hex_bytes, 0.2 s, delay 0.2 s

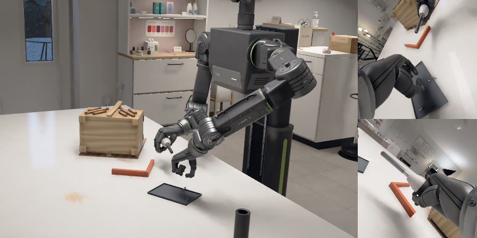R -48 555 1617, -43 86 -28, -78 -50 -37, 0, tips 14 38 102, 17 46 104, 5 28 97, -11 39 103, -23 40 91. L 38 568 1394, 0 100 0, 84 0 -55, 3, tips 15 -28 90, 15 -51 91, 6 -36 62, -8 -34 55, -18 -33 50. Base. Camera 622, 1 26 97, 100 -4 0

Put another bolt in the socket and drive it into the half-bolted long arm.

800800800800800800FFF8008008008008008008008008008008008008008008007FB7D28457FC805994F148008008008007F2800800800800800800800800800800800800800
